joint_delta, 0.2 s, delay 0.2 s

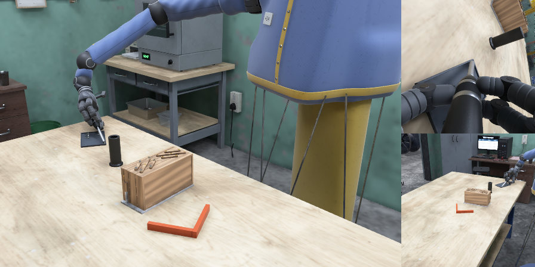R joints 71 66 -99 80 -42 56 51, 715 -427 49, -2 88 -47, 46 43 78, 16, tips 0 -24 159, 15 18 157, -15 11 159. Torso joints 713. Base. Camera 939 1100 593, -39 -85 -37, -91 41 0

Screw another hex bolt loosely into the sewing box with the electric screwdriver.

R456501569496447486470485t500511495i500487495m500493495 B500500500
